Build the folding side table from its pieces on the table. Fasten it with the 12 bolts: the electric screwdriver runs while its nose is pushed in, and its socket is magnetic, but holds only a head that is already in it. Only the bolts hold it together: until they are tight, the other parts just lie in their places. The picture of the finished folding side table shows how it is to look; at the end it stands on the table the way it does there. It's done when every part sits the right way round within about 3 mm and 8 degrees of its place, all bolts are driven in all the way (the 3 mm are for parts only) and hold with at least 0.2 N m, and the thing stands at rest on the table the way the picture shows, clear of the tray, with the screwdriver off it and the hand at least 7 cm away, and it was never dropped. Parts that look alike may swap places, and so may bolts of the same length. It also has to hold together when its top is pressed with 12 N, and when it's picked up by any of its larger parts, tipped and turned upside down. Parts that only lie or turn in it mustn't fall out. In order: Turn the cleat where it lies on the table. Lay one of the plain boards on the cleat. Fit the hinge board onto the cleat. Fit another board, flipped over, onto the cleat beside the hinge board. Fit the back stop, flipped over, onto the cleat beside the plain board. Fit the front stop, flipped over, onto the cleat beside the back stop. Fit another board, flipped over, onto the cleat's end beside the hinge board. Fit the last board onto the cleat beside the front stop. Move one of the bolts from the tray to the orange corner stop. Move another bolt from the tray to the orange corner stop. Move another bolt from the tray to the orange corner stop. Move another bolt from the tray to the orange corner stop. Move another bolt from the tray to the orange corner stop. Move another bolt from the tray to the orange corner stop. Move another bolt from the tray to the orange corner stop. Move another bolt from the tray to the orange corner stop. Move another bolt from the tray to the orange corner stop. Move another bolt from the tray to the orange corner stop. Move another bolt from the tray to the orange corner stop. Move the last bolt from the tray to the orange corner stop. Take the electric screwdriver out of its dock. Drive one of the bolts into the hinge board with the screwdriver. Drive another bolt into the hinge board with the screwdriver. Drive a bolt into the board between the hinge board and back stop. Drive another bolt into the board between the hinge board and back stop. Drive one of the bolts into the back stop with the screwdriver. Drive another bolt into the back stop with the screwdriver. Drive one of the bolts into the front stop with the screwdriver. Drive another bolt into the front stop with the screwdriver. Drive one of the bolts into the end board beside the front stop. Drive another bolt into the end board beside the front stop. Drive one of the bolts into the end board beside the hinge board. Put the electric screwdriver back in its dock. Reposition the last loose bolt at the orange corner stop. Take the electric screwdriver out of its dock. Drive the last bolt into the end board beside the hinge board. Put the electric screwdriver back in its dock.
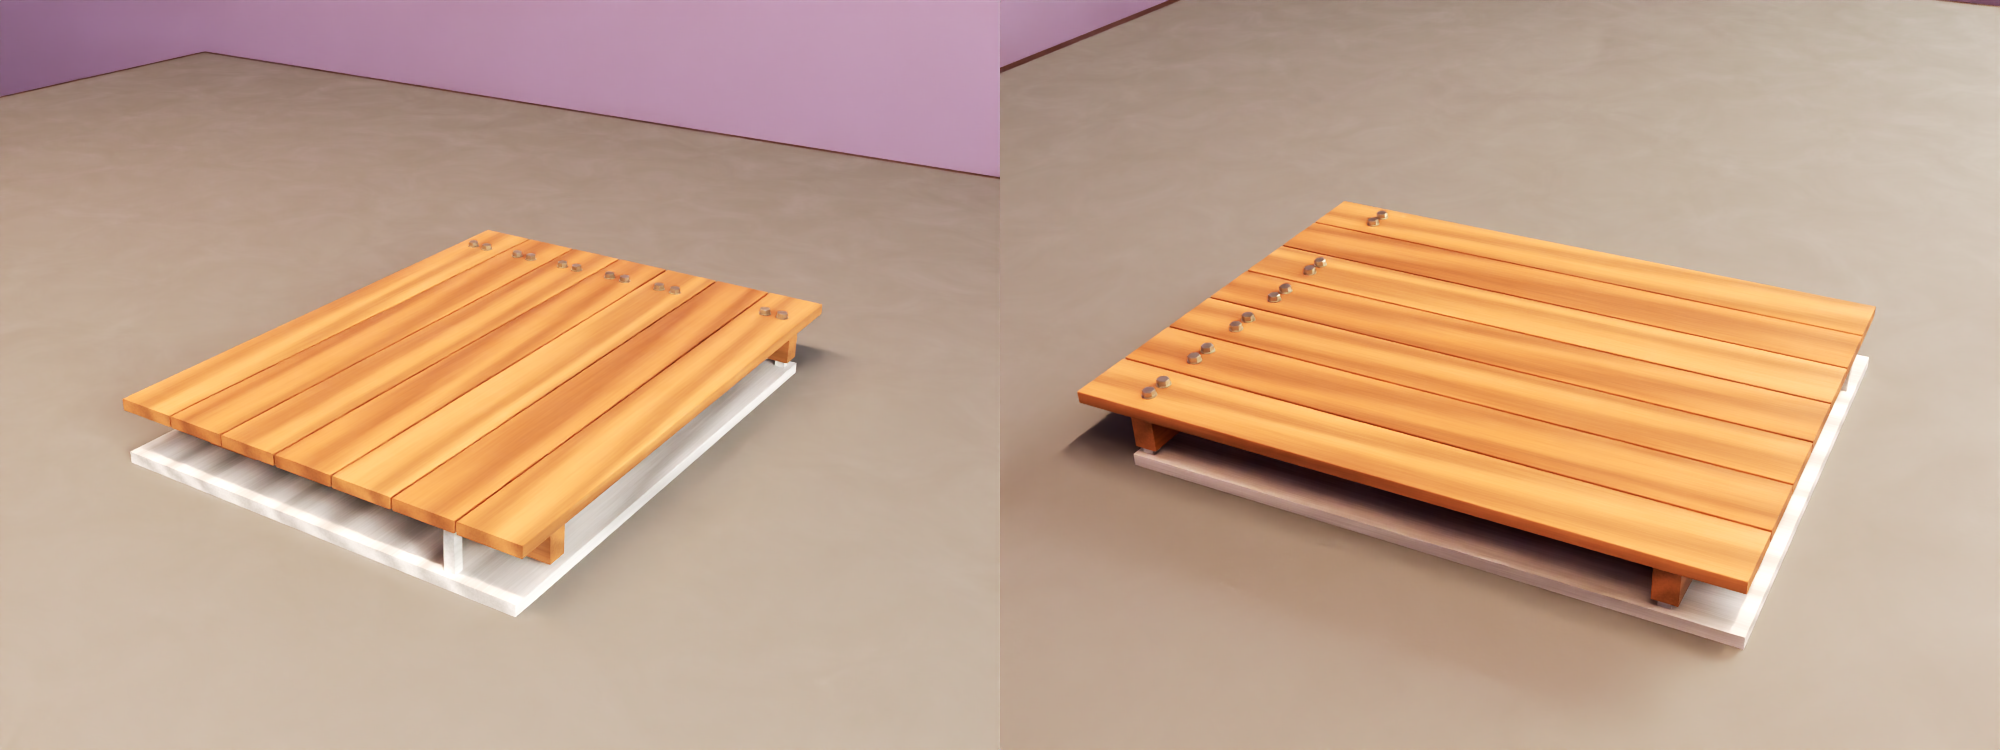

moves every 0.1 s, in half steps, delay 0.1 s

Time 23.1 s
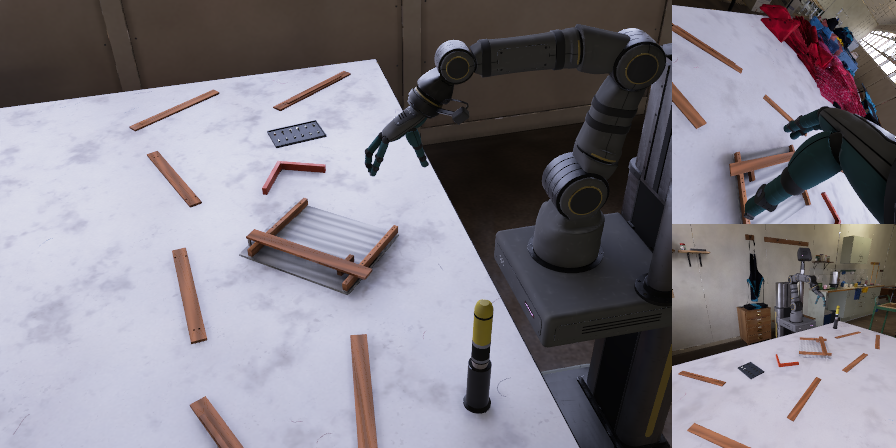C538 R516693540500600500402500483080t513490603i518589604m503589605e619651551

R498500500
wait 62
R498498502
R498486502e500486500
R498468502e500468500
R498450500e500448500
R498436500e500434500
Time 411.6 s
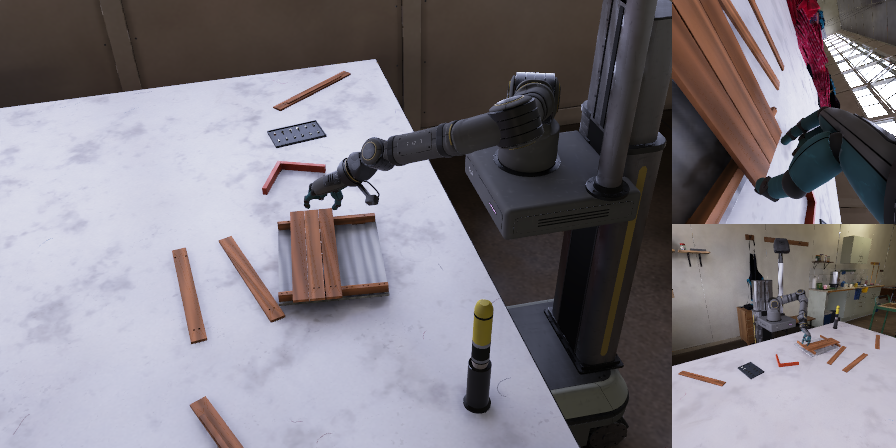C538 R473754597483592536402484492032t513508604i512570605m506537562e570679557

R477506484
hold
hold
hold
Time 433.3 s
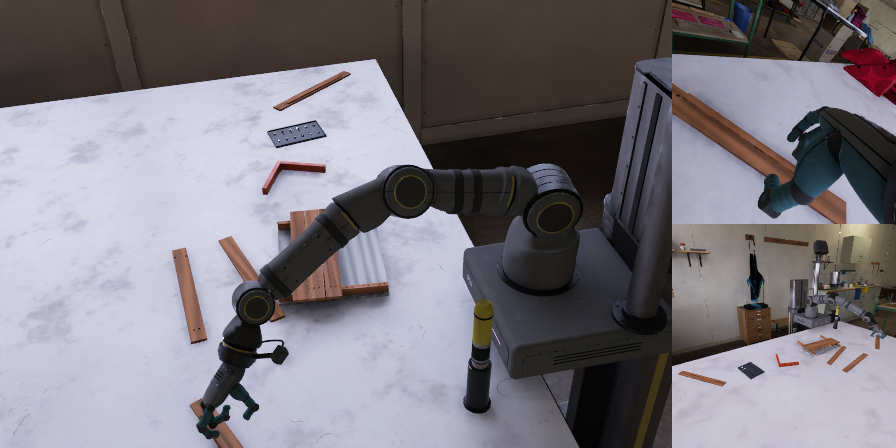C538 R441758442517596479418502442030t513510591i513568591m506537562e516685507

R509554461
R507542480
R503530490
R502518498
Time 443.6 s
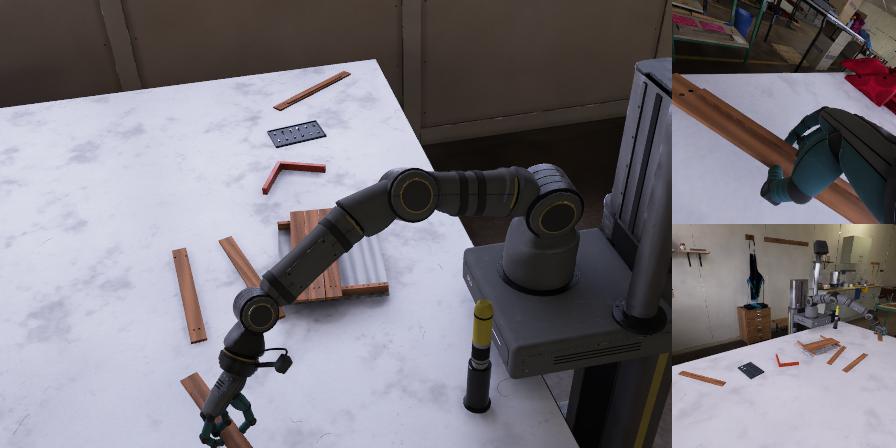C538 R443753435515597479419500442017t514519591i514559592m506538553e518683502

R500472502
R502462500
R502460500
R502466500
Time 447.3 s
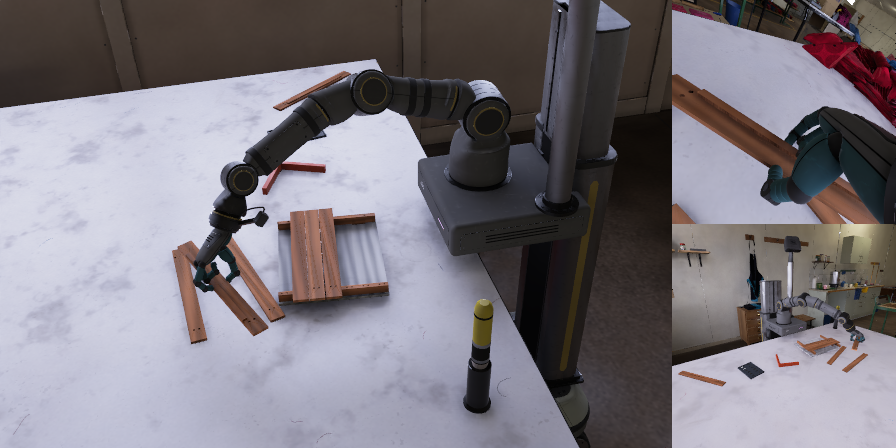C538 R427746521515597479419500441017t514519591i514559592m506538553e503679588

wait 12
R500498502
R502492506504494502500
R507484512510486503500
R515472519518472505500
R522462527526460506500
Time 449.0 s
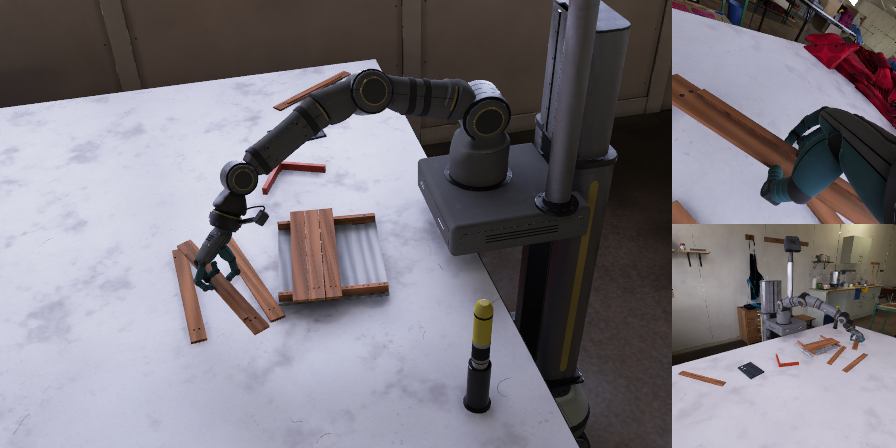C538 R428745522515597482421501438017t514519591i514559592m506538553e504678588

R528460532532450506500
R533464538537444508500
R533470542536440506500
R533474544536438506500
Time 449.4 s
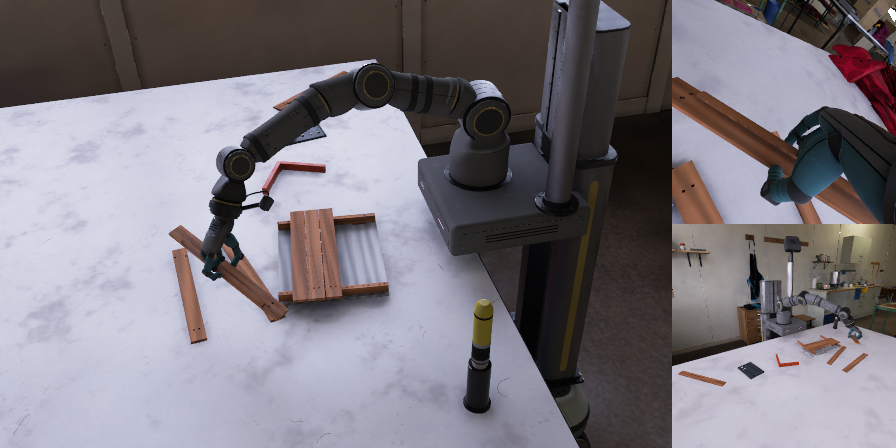C538 R432739527513599502439510421017t514519591i514559592m506538553e505675589

R533478546534438504500
R533484546532438502500
R533490548532436500500
R533496548530434498500
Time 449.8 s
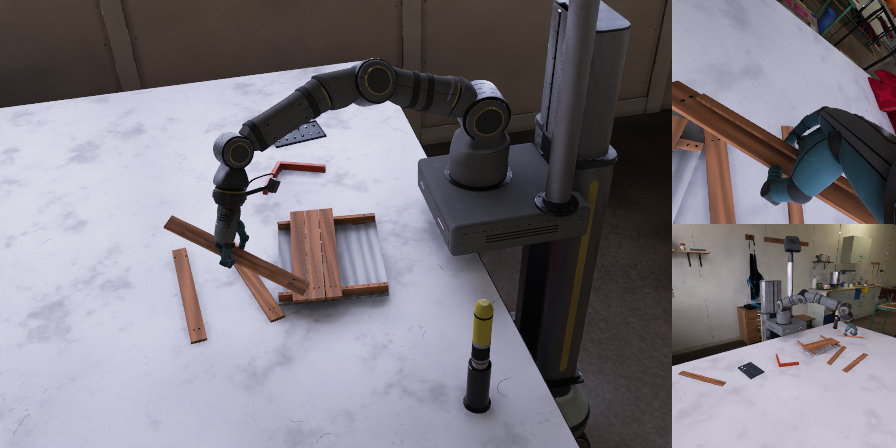C538 R436736534508597522464523410017t514519591i514559592m506538553e505673589

R533502550530432496500
R533508550528430494500
R534514552525430490500
R532518552521430489500
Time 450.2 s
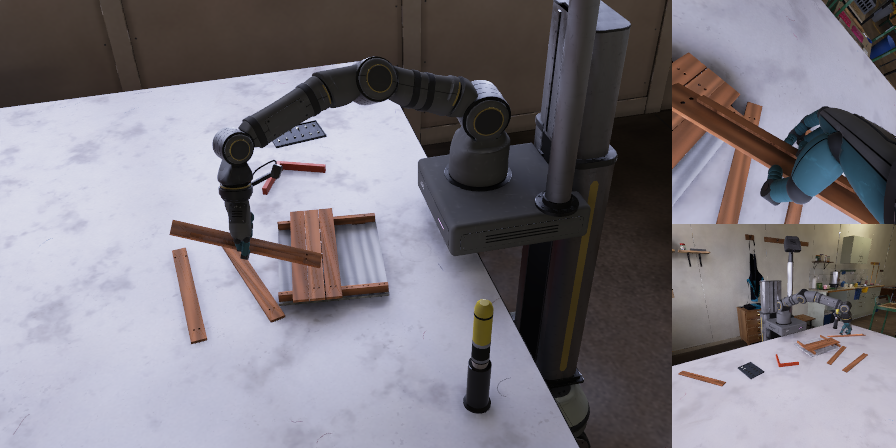C538 R442736543496592539502539408016t514519591i514559592m506538553e505673589

R532520552519432487500
R533522550517432487500
R533524550517432485500
R531524550515432483500
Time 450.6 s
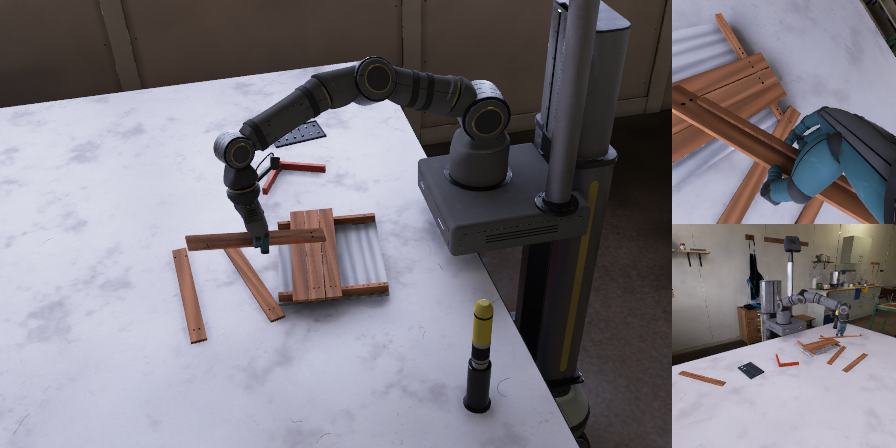C538 R446739550488589545533546418016t514519591i514559592m506538553e505673590

R531526550513432479500
R529524550508434477500
R529518548506436476500
R529512548504436474500
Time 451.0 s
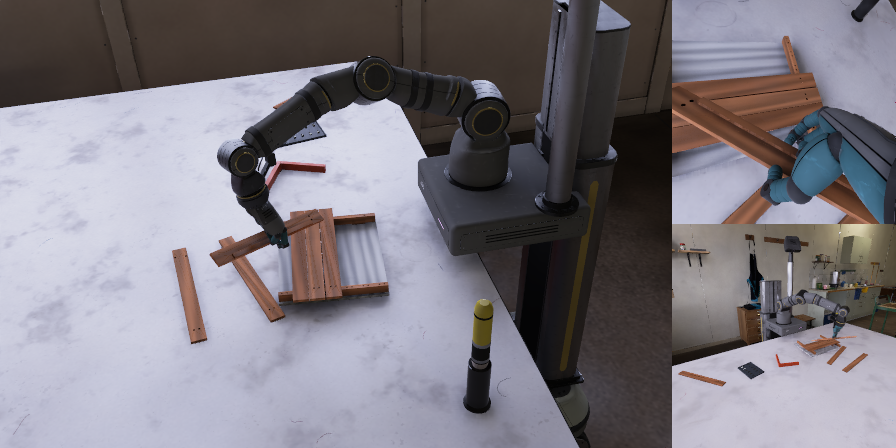C538 R451744558479587544567546442016t514519591i514559592m506538553e504674592

R529504546502436472500
R529498546500436468500
R529496548498438466500
R531496548497438462500
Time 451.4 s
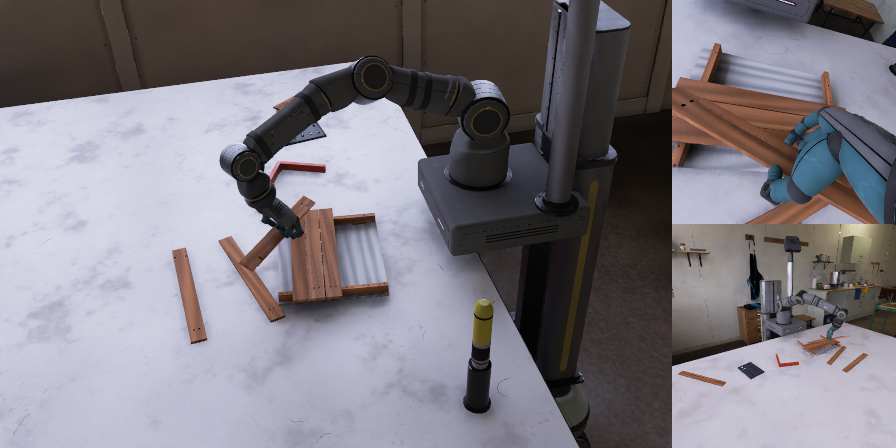C538 R454745564478590539587536466016t514519591i514559592m506538553e504674593

R531504546493440462500
R529512542493444462500
R524524534492456468500
R518532527494468476500
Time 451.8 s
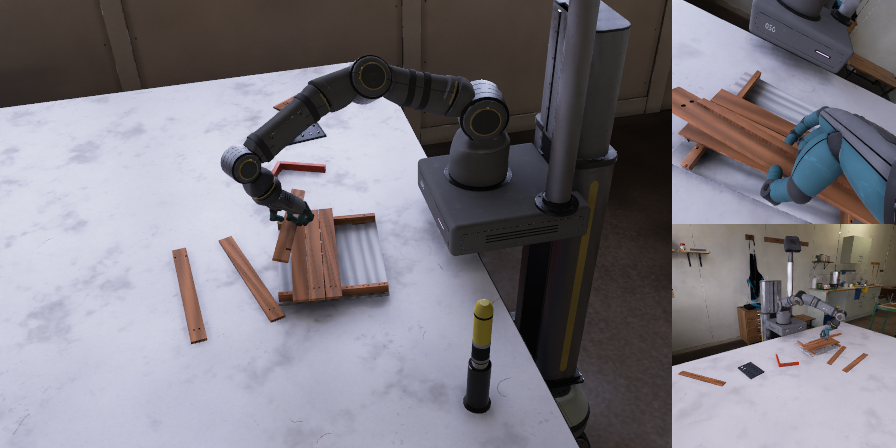C538 R460746571486595529599515499016t514519591i514559592m506538553e503676596

R511534517497482484500
R507532510499490492500
hold
hold
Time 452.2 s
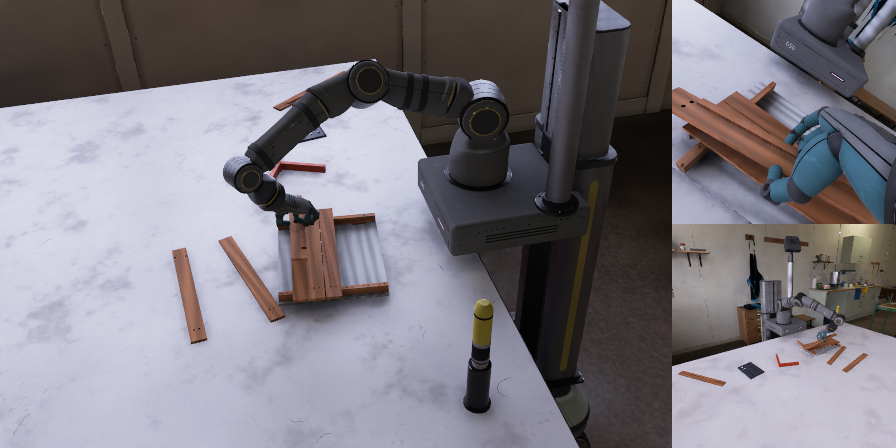C538 R462750574491596525599507509016t514519591i514559592m506538553e502678596

hold
hold
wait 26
R500502502502500500500
R500506500506502498500
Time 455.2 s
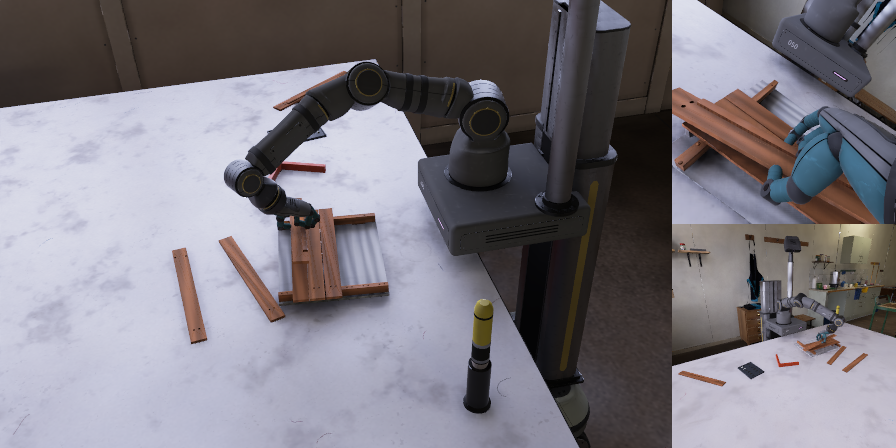C538 R462752574491596526599506510016t514519591i514559592m506538553e502679596

R498514500514502495500
R496524500523504490500
R496532500527504490500
R498536502527504490500
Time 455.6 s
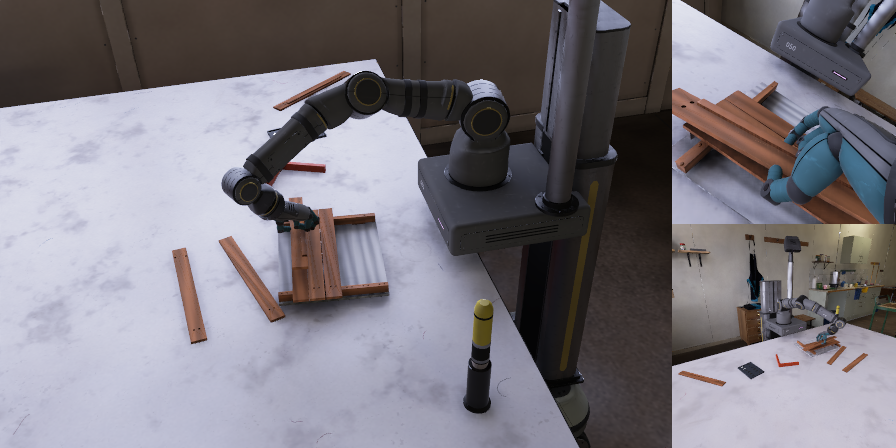C538 R462755574495594535600502509016t514519591i514559592m506538553e501686591

R500532502520502495500
R500526504
R500516502506500500500
hold
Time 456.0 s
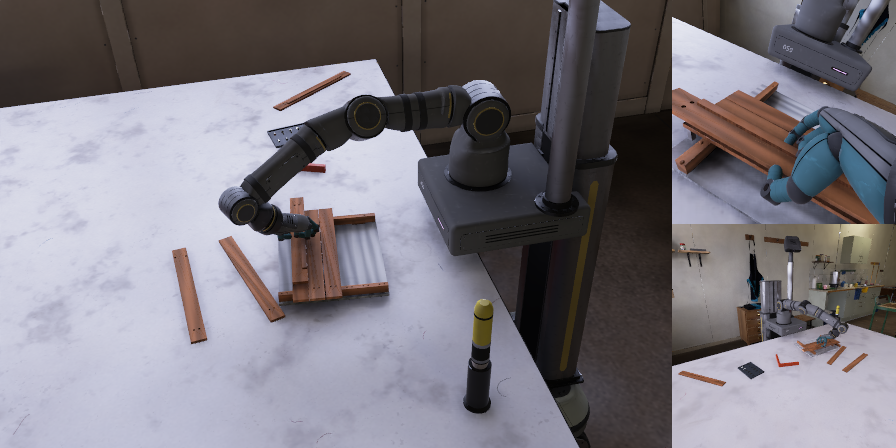C538 R462759575498591542600498508016t514519591i514559592m506538553e501692587

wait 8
R500502500
hold
R498504500t500511496
R500498500
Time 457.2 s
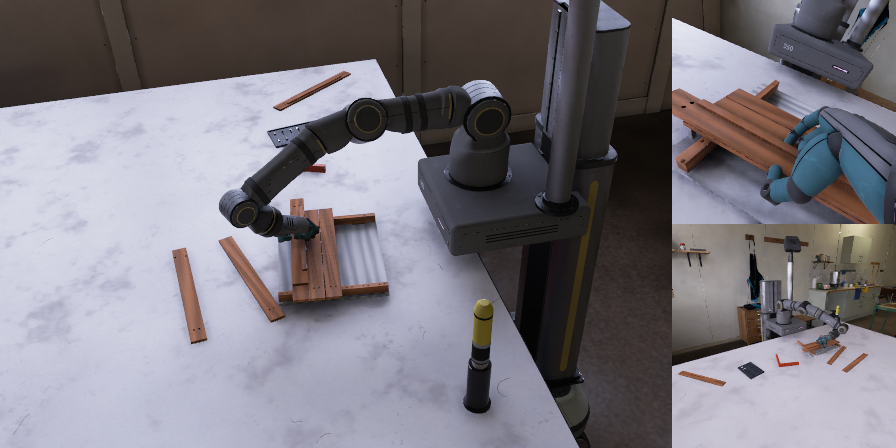C538 R462759575498590543600498508016t514519591i514559592m506538553e501694586

hold
hold
hold
hold
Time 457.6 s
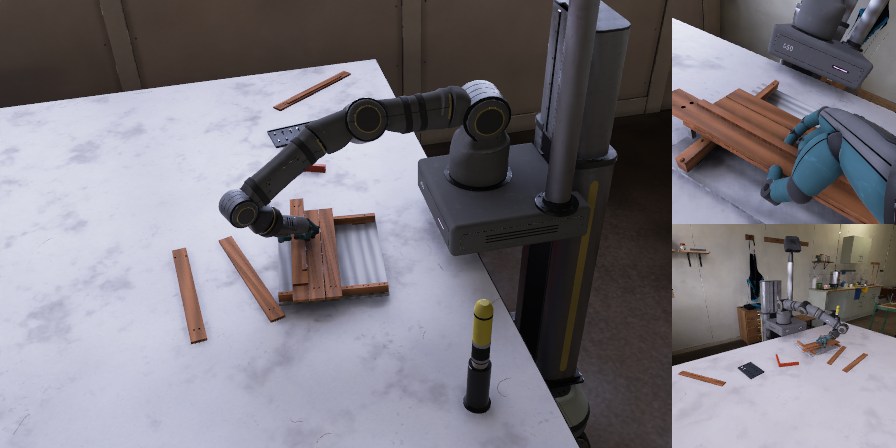C538 R462759575498590543600498508016t513519591i514559592m506538553e501693586

R500500502
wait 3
Rt500506498i501493497
Rt500501500i500499500
Rt500499500i500501500
Rt500498500i500502500
Rt500497500i500503500
Rt499497500i499503500
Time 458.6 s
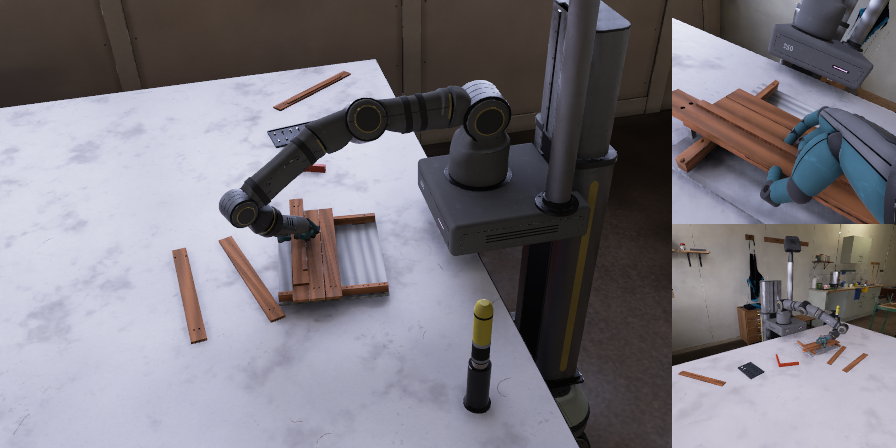C538 R462759575498590543600498508019t513517591i514560592m506538553e501693586

Rt498493500i499508500m500499503
Rt499492501i499509501m500500505
Rt500494501m500500505
Rm500500505
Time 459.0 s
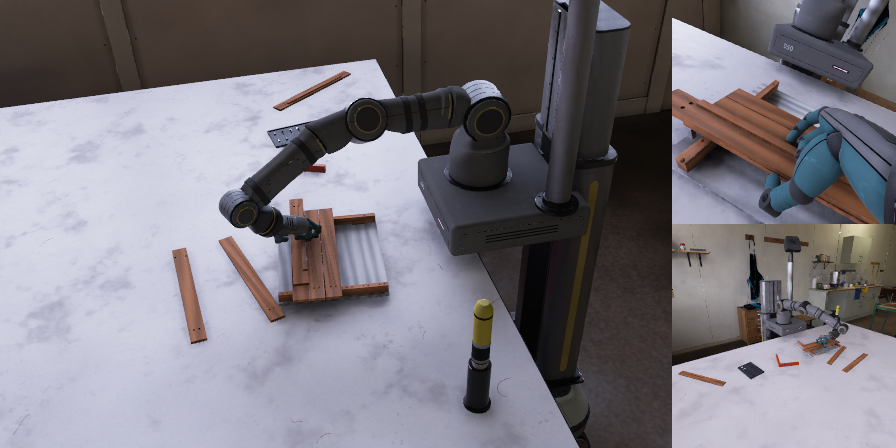C538 R462760575498590543600498508032t512509592i513570593m506537558e501693586

Rm500499504
Rm500499503
hold
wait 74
R498476502
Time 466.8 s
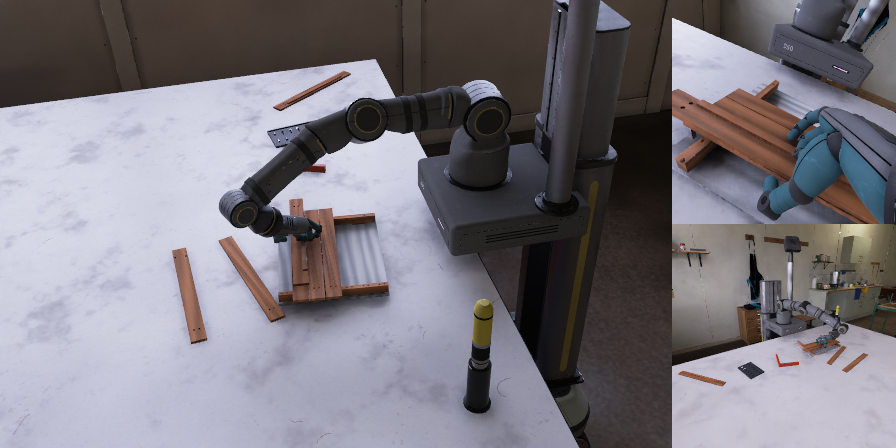C538 R462759575498590543600498508032t512508592i513571593m506536562e501693586

R498446502
R498438502
R500454502
hold
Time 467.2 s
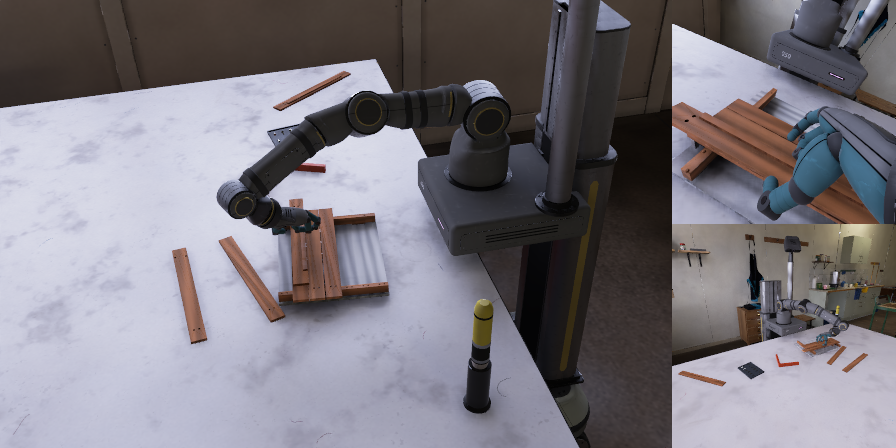C538 R461752575498590543600499508032t512508592i513571593m506536562e501689587

R500492502
hold
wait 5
Rt501498503i500503504
Rt502493509i499509510
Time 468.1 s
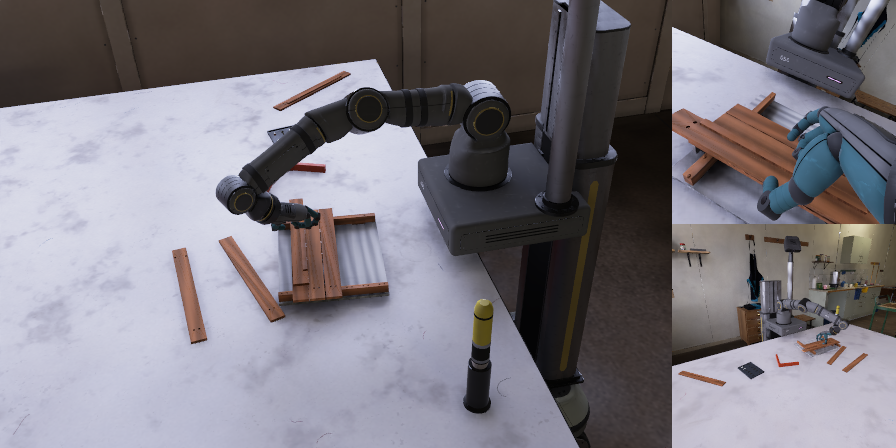C538 R461751575498590543600498508033t513508593i513572594m506536562e501688587

Rt501487511i500514510
Rt500485508i501513506
Rt501489503i501506502
Rt499495500i500503500
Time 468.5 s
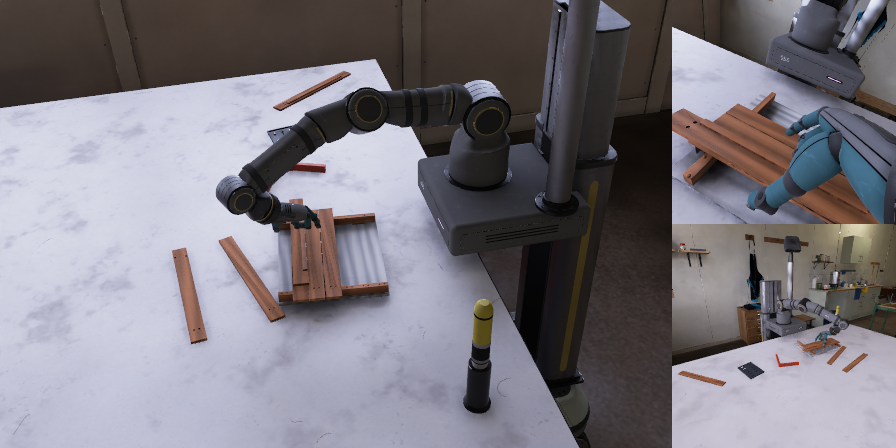C538 R461751575498590543600498508056t514493604i513588604m506536562e501688587

Rt499498500i500501500
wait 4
B499500500
B493504500
B482512500
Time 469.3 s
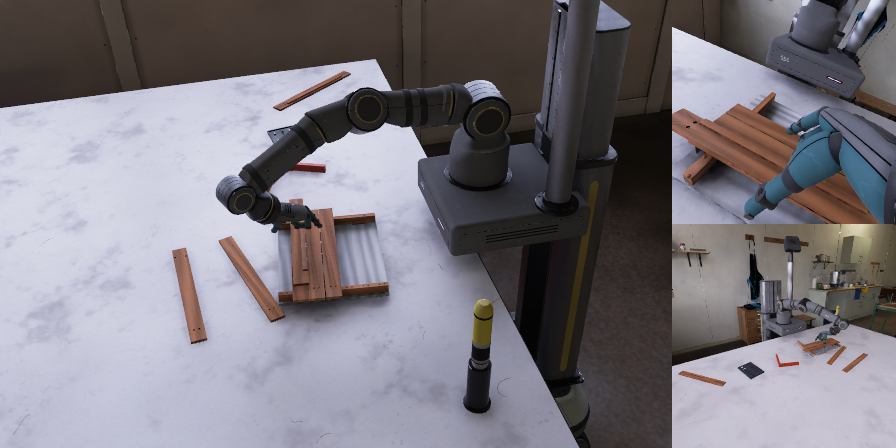C538 R462751575498590543600498508060t513490603i513589604m506536562e502688587

B469521500
R506496500500500500500 B458528500
B450532499
B447534499
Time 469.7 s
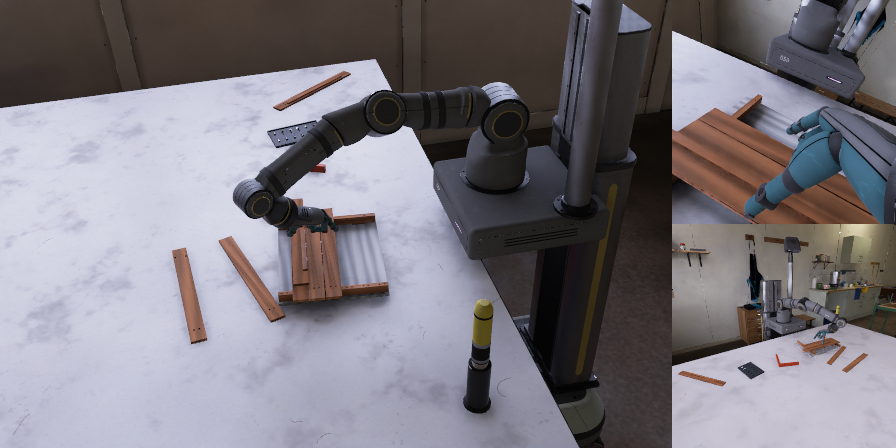C538 R476751569498590543600498508060t513490603i513589604m506536562e519688580

B448533500
B453530500
B462525500
B474517500
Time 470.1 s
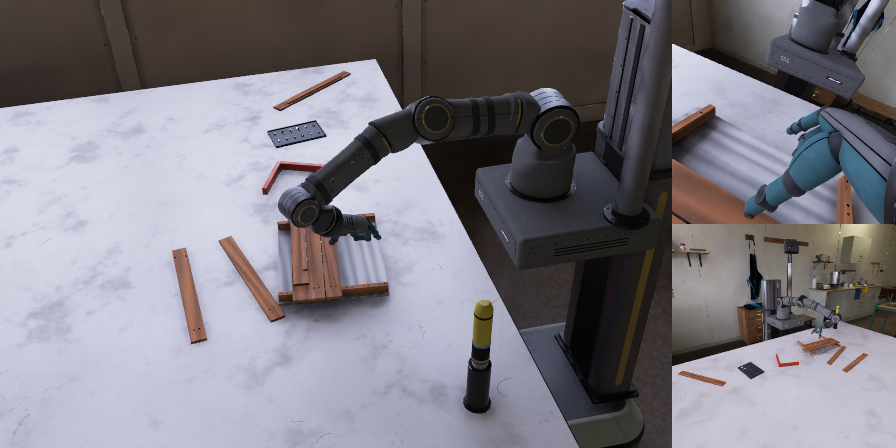C538 R496751561498590543600498508060t513490603i513589604m506536562e535688573

B487508500
R496502502
hold
hold
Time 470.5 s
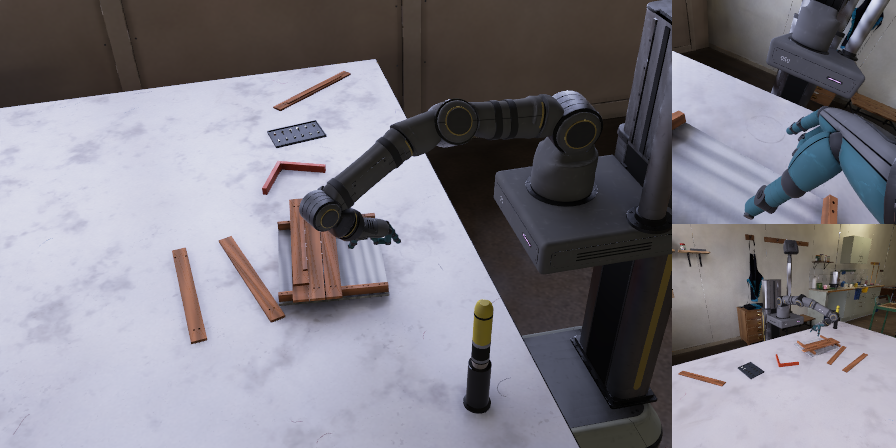C538 R504751558498590543600498508060t513490603i513589604m506536562e543688570

hold
hold
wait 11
R500500502500502500500t500508501i500496501
R498498504498510504500t500514501i500491501
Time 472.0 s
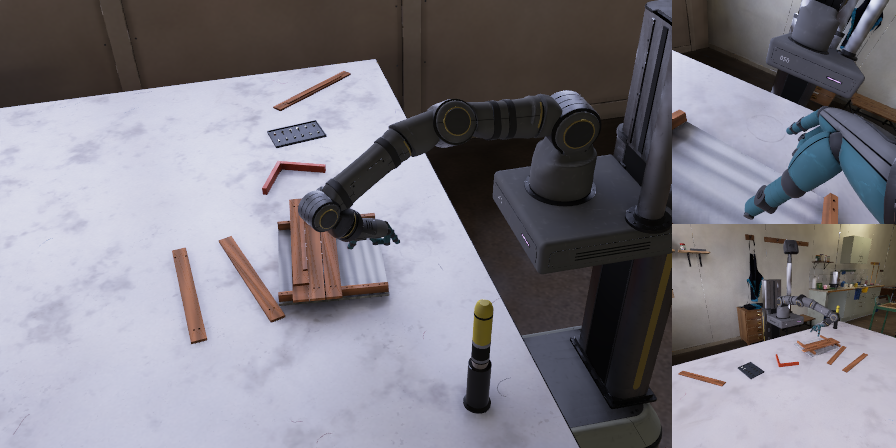C538 R503751558499590543600498507060t513490603i513589604m506536562e543688570

R495498508499522508500t500515501i500489501
R491498515497538512500t500511500i500487500
R487498517495552516500t500505500i500494500
R481498521493564520500t500503500i500494500
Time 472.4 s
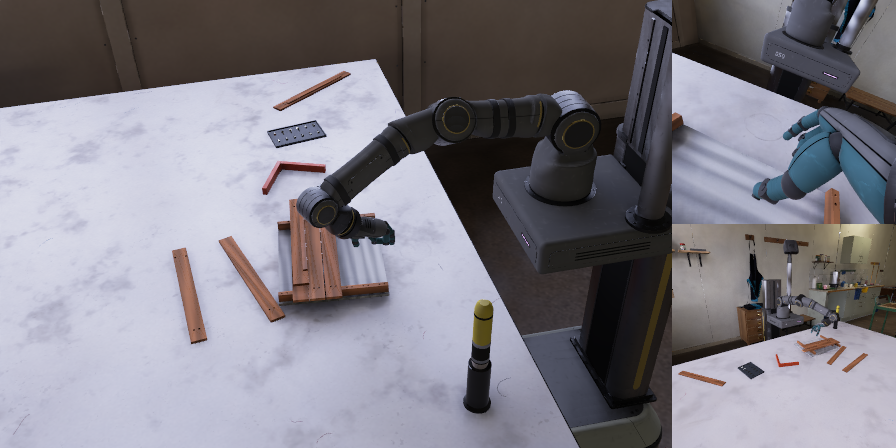C538 R503751558500590543600501499038t513505605i513576605m506536562e543688572

R479498521493570520500t500505500i500496501
R478498524495574520500t500510499i500491500m500500499
R476496524495576518500t501515498i501487499m500500497
R471496522495576516500t500496500i500502500m500500501
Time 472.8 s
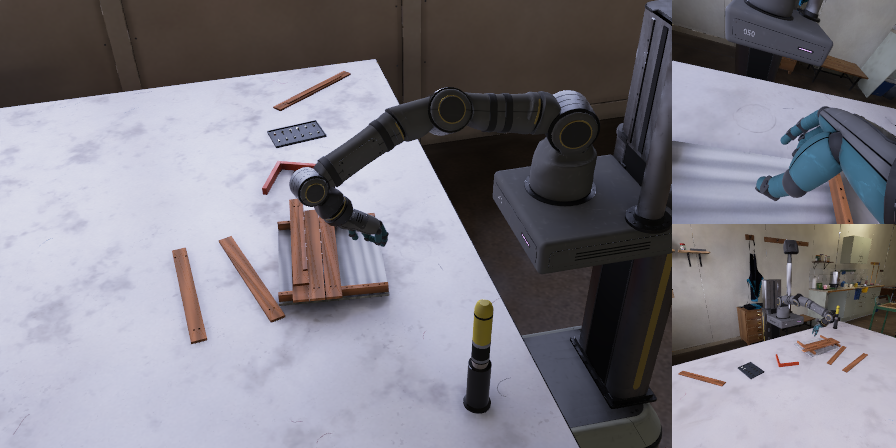C538 R500751561504592540593511464028t513512604i513569606m506536562e542686579

R469496522495576514500
R468498524495576512500
R466498526497576512500
R464498529497576510500t500499500
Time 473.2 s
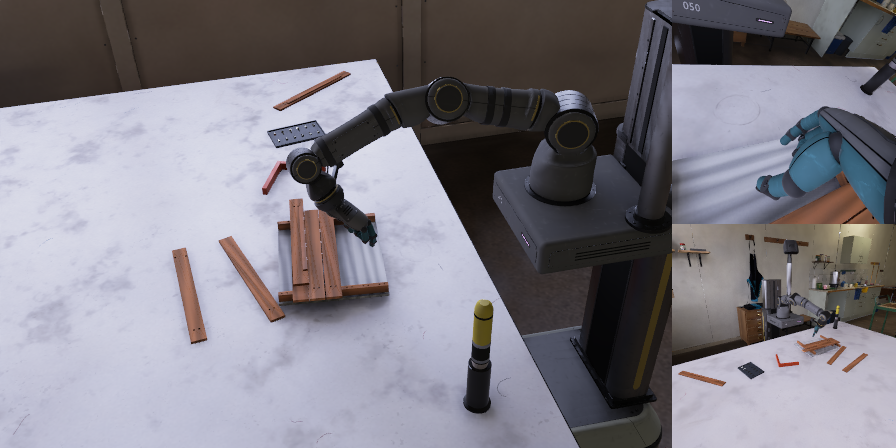C538 R496751565513593534566517427032t513509604i513570606m506536562e542683588

R462498529497576508500
R460498531494574506500
R456500535494574506500
R455500539494574506500
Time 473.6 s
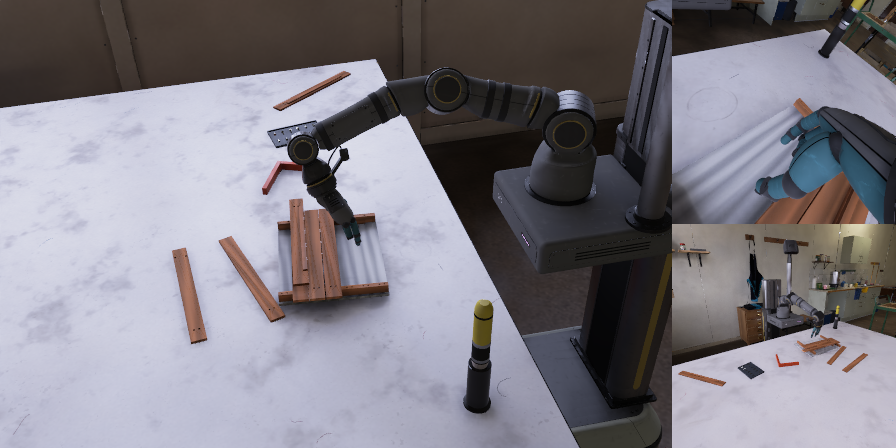C538 R490751569521594525531518407032t513508604i513571606m506536562e543682595

R455500543494576504500
R455498545492576505500
R453498549492576503500
R452500553490576503500
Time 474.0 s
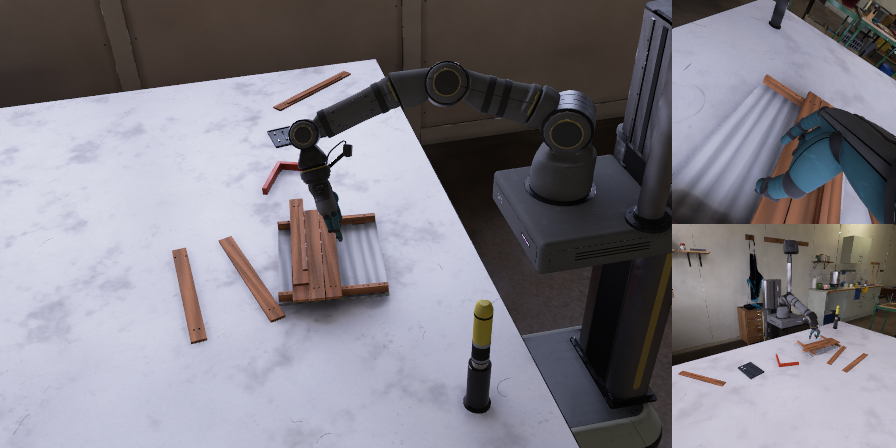C538 R484751575526596513491515402032t513508604i513571606m506536562e545681602

R450502558490576503500
R450502562490576501500
R450500566488576501500
R451500572488576501500
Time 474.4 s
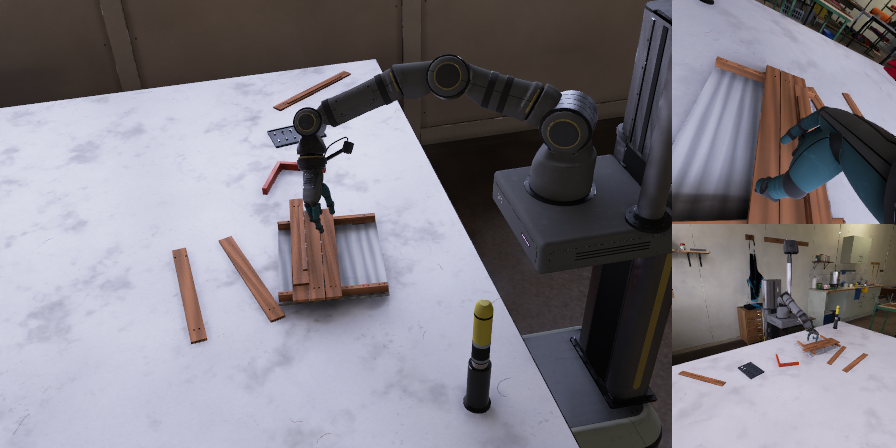C538 R476751583528596497453511412032t513508604i513571606m506536562e547681608

R453498575486576501500
R453496581486574501500
R454492585484574501500
R456486591484574503500
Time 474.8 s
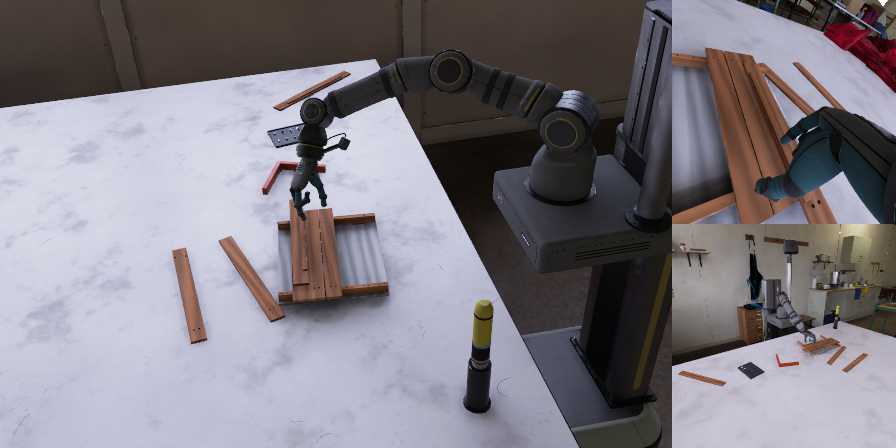C538 R469751592524595481425506434032t513508604i513571606m506536562e549681612

R458482595484574503500
R462478597482572503500
R466476593484566503500
R473480576486554503500
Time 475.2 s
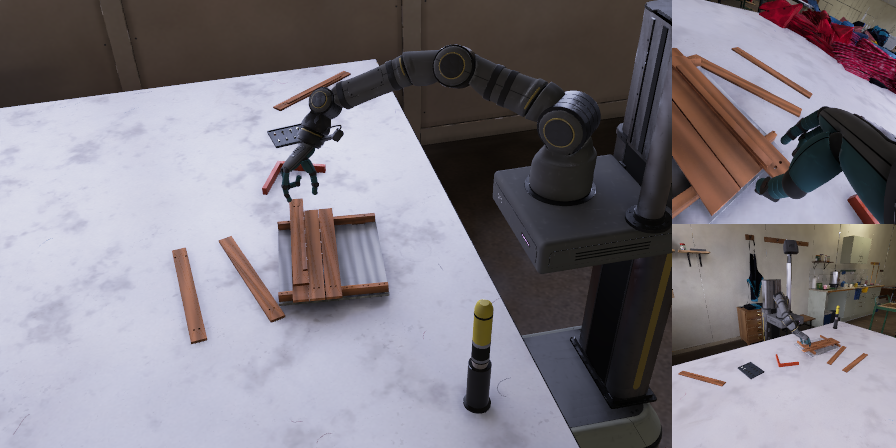C538 R462748608511593464404500472032t513508604i513571606m506536562e553680618

R482484555490540503500
R488492531
hold
hold
